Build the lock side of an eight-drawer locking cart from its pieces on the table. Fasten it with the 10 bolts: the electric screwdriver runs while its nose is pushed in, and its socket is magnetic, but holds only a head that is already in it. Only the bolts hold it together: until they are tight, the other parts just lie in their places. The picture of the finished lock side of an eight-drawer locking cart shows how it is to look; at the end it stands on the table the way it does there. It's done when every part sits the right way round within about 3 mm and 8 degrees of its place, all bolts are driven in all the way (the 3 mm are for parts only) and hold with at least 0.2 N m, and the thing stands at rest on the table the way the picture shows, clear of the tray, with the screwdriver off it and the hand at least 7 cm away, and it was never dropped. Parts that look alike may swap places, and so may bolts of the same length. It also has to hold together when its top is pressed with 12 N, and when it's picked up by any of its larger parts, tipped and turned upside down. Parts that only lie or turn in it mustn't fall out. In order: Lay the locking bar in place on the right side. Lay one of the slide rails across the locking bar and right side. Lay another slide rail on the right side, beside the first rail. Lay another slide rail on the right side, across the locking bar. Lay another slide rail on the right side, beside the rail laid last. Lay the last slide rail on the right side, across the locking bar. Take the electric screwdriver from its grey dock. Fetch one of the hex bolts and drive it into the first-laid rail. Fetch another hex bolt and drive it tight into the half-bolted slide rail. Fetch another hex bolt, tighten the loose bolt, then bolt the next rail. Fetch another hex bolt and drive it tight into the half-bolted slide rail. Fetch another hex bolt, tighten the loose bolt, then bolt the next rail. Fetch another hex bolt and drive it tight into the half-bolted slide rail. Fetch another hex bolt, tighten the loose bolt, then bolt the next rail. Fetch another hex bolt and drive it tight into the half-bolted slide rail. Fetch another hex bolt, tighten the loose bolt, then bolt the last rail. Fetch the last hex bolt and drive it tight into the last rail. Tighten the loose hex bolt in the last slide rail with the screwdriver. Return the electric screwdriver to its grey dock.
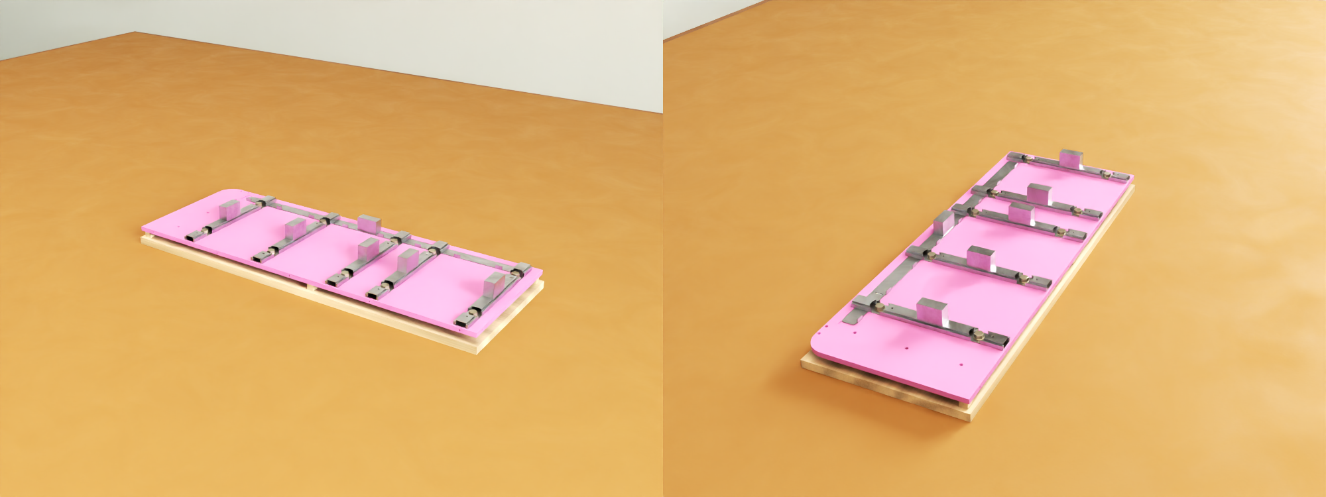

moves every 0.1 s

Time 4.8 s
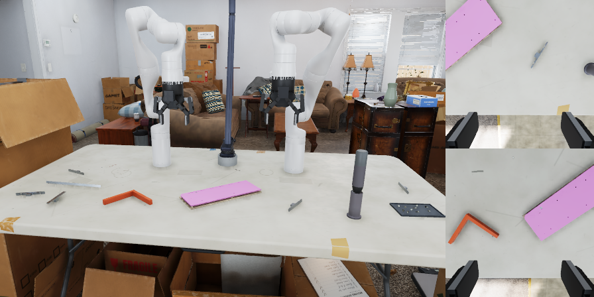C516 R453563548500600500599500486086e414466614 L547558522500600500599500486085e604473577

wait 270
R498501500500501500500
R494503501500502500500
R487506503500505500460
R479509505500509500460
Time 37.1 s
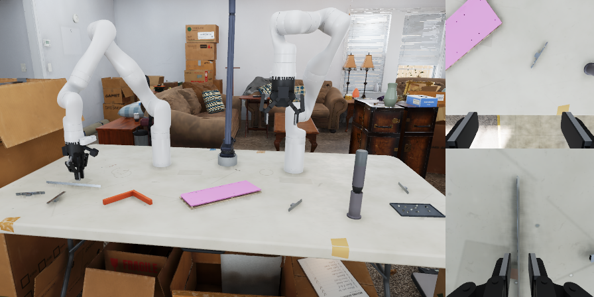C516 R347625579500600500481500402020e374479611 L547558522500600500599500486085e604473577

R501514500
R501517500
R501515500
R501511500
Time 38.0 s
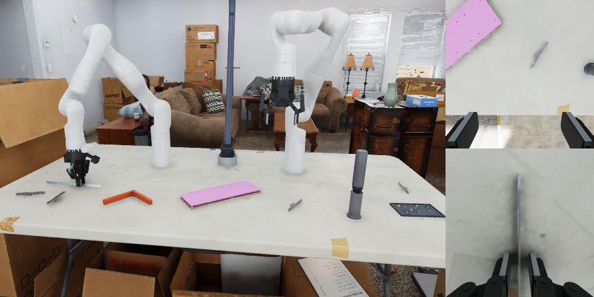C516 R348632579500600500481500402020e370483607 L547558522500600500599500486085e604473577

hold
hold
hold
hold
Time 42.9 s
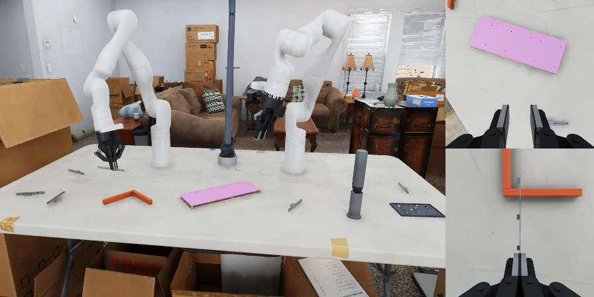C516 R392611566517598489427505432000e396468616 L529569529473594519565503576024e601475572

R548492489500519491500 L484509506512476502500
R548491488500519491500 L485510506513477502500
R548491488501519491500 L485510506514477502500
R547491487501519491500 L485510506514477502500
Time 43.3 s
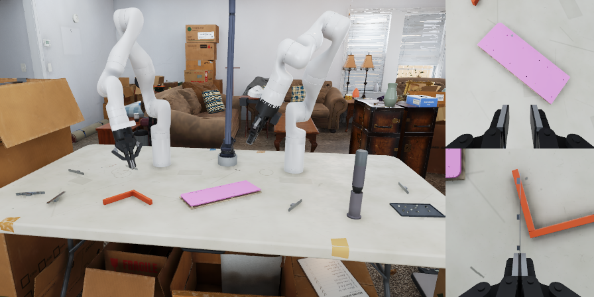C516 R412607561525595484412516455000e402467617 L523573531463589525535488593024e600477569

R547492488501519490500 L485510506515478501500
R548493488502519490500 L485510506515478500500
R548493487502518490500 L485510506516479500500
R549494487503518490500 L484510506516479500500
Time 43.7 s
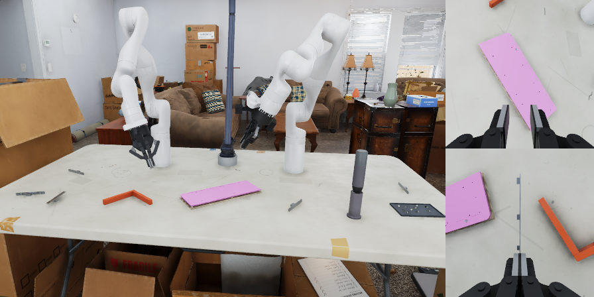C516 R432604555533592479406530481000e407466616 L516577534454583531505467594024e599479565

R548494487503518489500 L485510505517479499500
R549493486503518489500 L484509506517480499500
R548493486504518489500e512501492 L485510506518481499500
R548493486504517489500 L485509506519481498500
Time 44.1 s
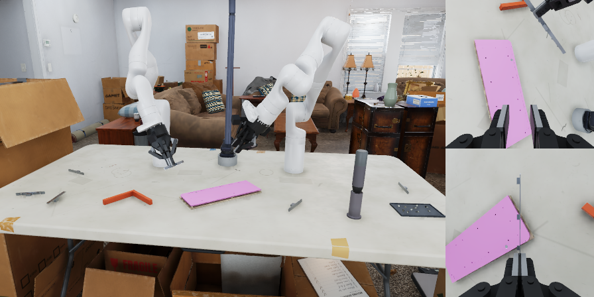C516 R453601549541587474411544508000e412466613 L510582536445575537477445580024e598483560

R547493487504517488500 L484509505519481498500
R546493490505516488500 L483510506519482498500
R543495490505515489500 L482512507520483497500
R537496490504513491500 L482512508519485497500
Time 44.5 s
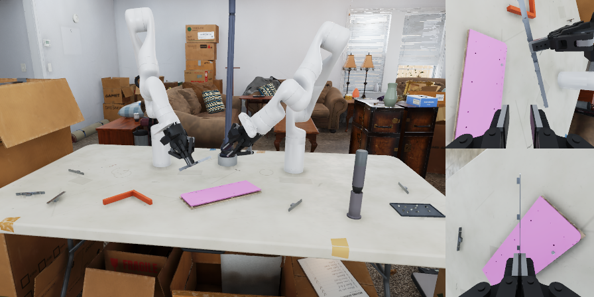C516 R472598544548582469423556531000e415468609 L503586538438567542457427552024e595488554

R530497492503511492500 L482513508515487498500
R522496493502508494500 L485512507510491499500
R514498496502505496500 L488510507505496499500
R508498497 L492507506
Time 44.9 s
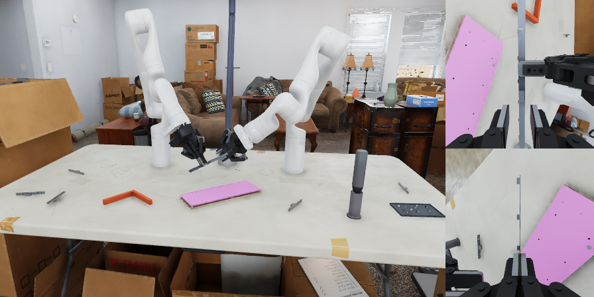C516 R481597541551579467433561542000e416469605 L497591541434561544449421534024e593492549

R502500499500501499500 L496503503500500500500
R500499499500500499500
hold
hold
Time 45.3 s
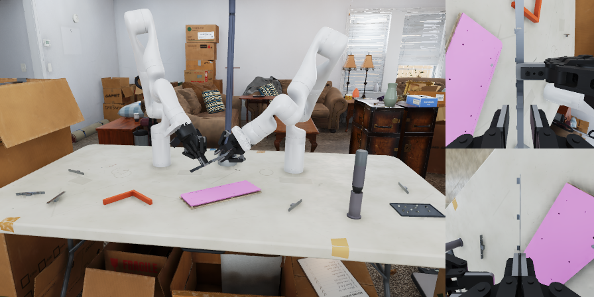C516 R482597541552579467434562543000e415470604 L496592542434561544449421533024e592492549

hold
L500500500
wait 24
L499501501
L497503502
L493506505
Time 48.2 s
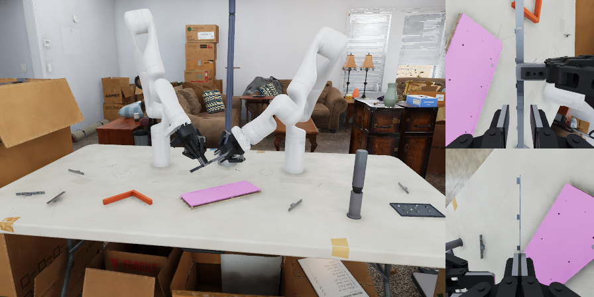C516 R482597541552579467434562543000e415470604 L495593543434561544449421534024e592492548

L489508508501500500500
L488509509
L491508507
L496505504
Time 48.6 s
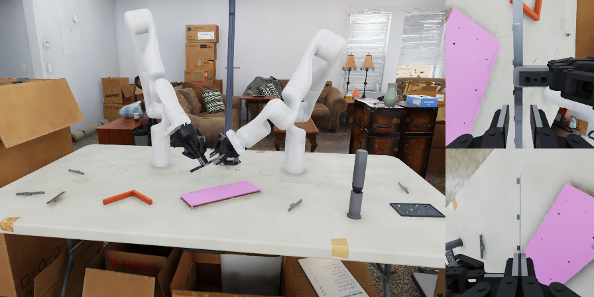C516 R482597541552579467434562543000e415470604 L491596546434561545449421533024e589494546

hold
hold
L500500500500499500476
hold
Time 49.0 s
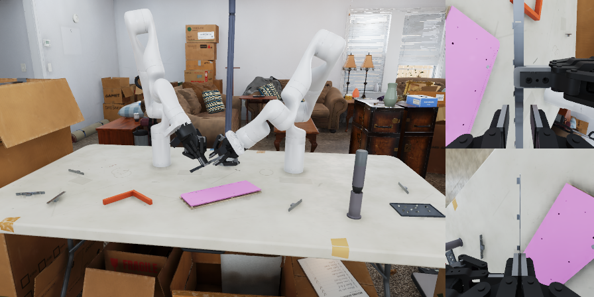C516 R482597541552579467434562543000e415470604 L491597546434561544449421533024e589494546

hold
hold
hold
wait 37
R500500500500500500514
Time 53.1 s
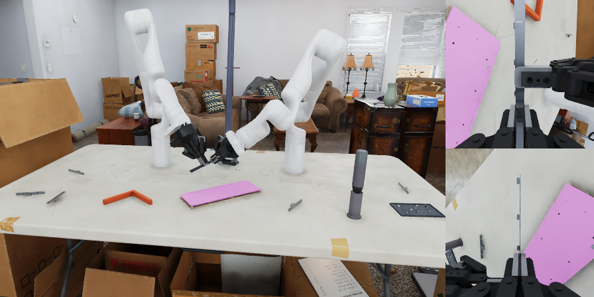C516 R482597541552579467434562543000e415470604 L491597546434561544448421532007e589494546

hold
hold
hold
hold
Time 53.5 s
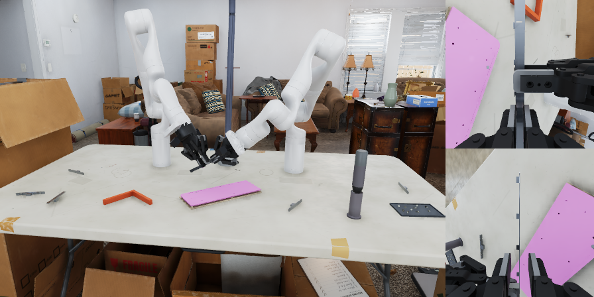C516 R482597541552579467434562543020e415470604 L491597546434561544449421533007e589494546

R498497501
R495492503
R485486506500500501500 L503498498500501500500
R474484508500499502500 L506496497499501499500
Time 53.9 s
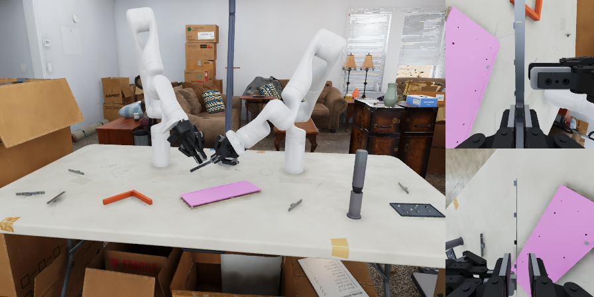C516 R480594542551579467434561543020e416467609 L491597546434561544449421533007e589494546

R461486508501498504500 L508499498495502496500
R452492508502497506500 L507504503489504493500
R447499505502496507500 L505511510485507489500
R447504501502496508504 L502516514482509486500
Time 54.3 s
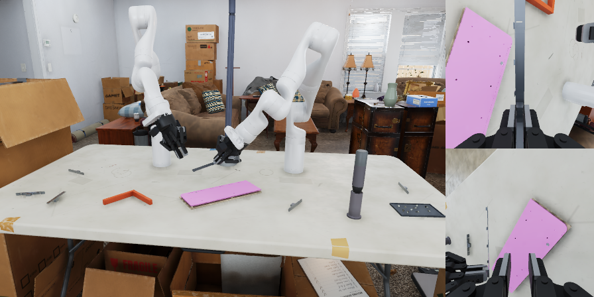C516 R459590546546584470427555540020e416464620 L494599548445574538444433549007e585487553

R447508500502496508500 L500519516481510485500
R446509502502495508500 L500519516480510484500
R444509503503495508500 L500520517481511483500
R444508503503495509500 L499520518482512483500
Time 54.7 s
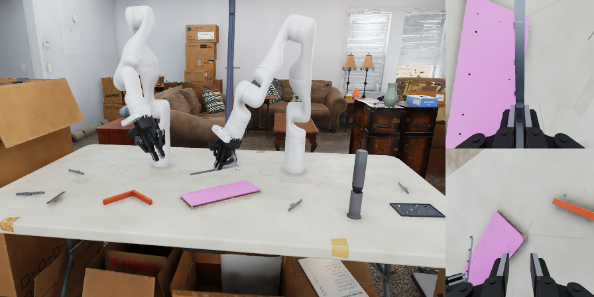C516 R437593547538589475419545537024e413464619 L494608555468592522442462572007e569479566

R445509501503495508500 L499520517483512483500
R446510501503496508500 L500520517484511482500
R447510501503496508500 L499522514486510484500
R447511502503495508500 L499525512488509486500
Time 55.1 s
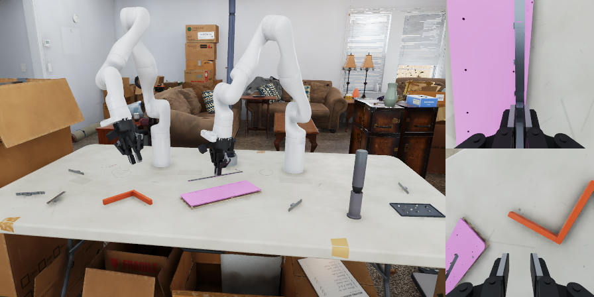C516 R415597548530594481412534533024e408466616 L494616561491599506449491585007e549477579

R446511501503495508500 L500527508492506490500
R446511501503495508500 L500525505495504494500
R446512501503495508500 L501521501
R446513501503495507500 L500515501
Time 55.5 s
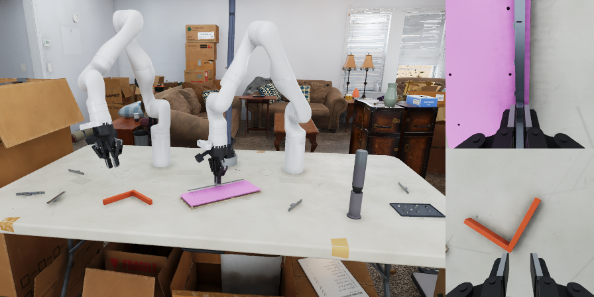C516 R392602549520597487407523527024e402469610 L493626563499600500453500588007e537482582

R446513500503495507500 L500509500
R447514501503495507500
R448515501504495507500
R448514502504495507500
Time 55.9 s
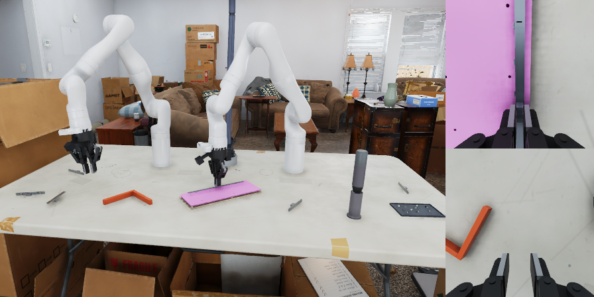C516 R373607550513599492403515522024e394475602 L493628563499600500453500588007e535483582

R451514502503495507500
R452515502503496507500
R458516500503496506500
R461515501503497505500
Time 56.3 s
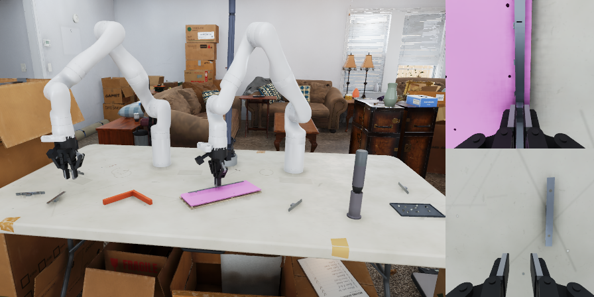C516 R353614551505600498401505516024e387481596 L493627563499600500452500588007e535483582

R468516501502497504500e489515485
R474517500501498504500
R485517500
R494513500
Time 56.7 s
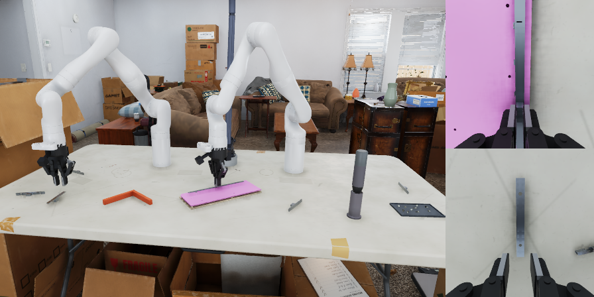C516 R342621551500600500401500513024e382487590 L493627563499600500452500588007e535483582

R499508500
hold
hold
hold
hold
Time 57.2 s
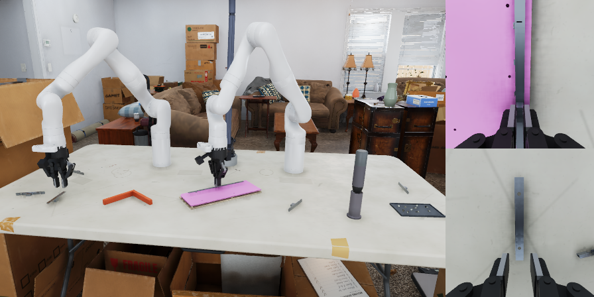C516 R342623551500600500401500513024e382488590 L493627563499600500452500588007e535483582

hold
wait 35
R500503500 L500501500
R501507500 L500503500501500500500
R501513501 L500504500
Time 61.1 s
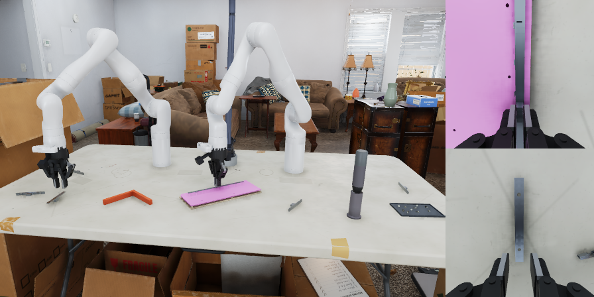C516 R342623551500600500401500513024e381488589 L493628563499600500453500588007e535483581

R500516500
R500515500 L500502499
R500511500 L501502499
R500505500
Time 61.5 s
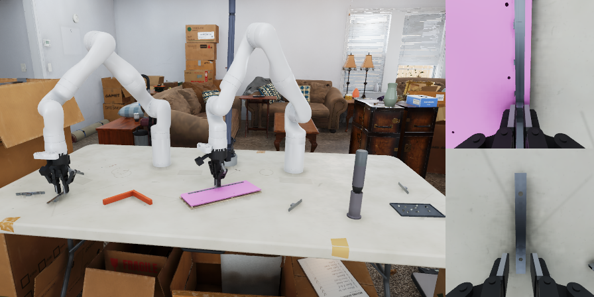C516 R342630551500600500401500513024e379491587 L493628563499600501453499588007e535484581

L502501500
R500501501
hold
R500500500501500500500
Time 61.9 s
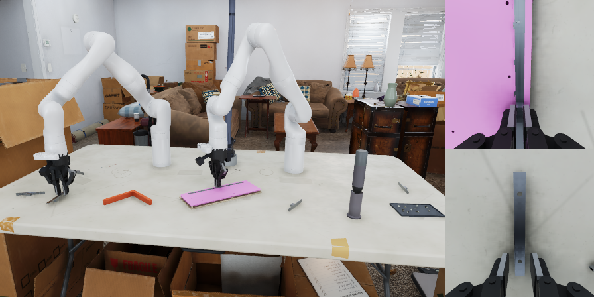C516 R342630551500600500401500513024e379492587 L494628563499600501452499588007e535483581

R500500500501500500476 L500501500
hold
L501501501
hold
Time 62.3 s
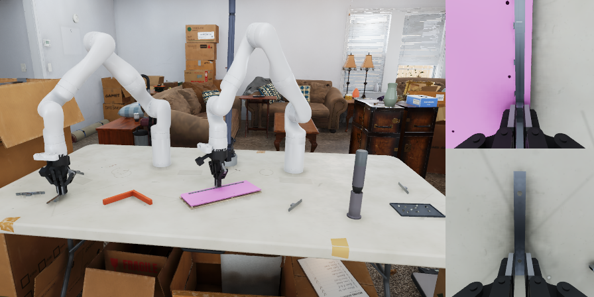C516 R342630552500600501401500513010e379492586 L494628563499600501452499588007e535483581

hold
hold
L500501500
hold
hold
hold
hold
L499501501
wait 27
L500501501500500500500
hold
hold
hold
L500501500500500500515
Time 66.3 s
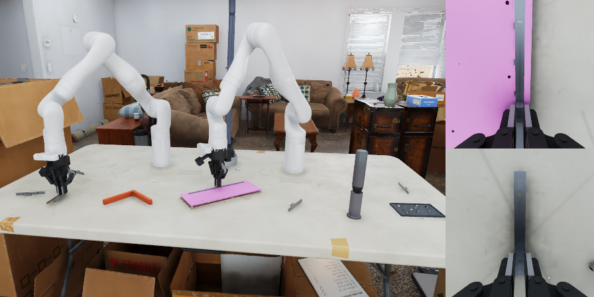C516 R342630551500600501401500513010e379492586 L494628563499600500452499588007e535484581

L500501500500500500510
hold
L499500500
hold
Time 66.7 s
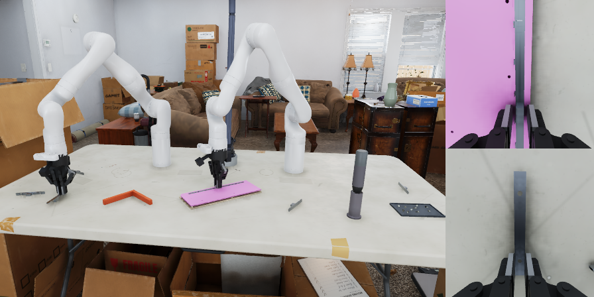C516 R342630551500600501401500513010e379492586 L494629563500600501452499588017e534484581

hold
hold
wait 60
R500498500 L500499500
R500494500 L501494500
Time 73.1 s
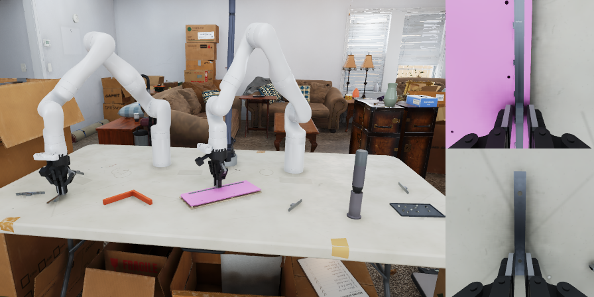C516 R342630552500600501401500513010e379492586 L494628563499600501452499588017e535484581

R502486500 L501488500500499501500
R507476500499501498500 L501479498501497502500
R517468500499502494500 L502474497502494505500
R530466501499505490500 L502471494502489510500
